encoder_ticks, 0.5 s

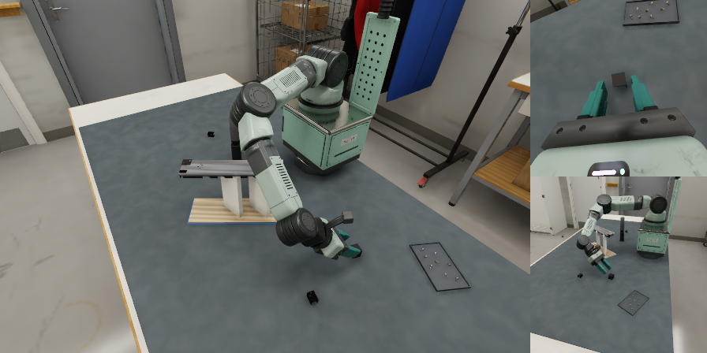R joints -13 88 55 78 -20 62 68, 238 394 816, -74 19 -64, 24 97 0, 44. Camera 703 676 1482, -42 -64 -65, -84 55 0
1902,3047,2674,2933,1815,2749,2827,44

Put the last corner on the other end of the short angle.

1896,3055,2670,2932,1814,2740,2826,44
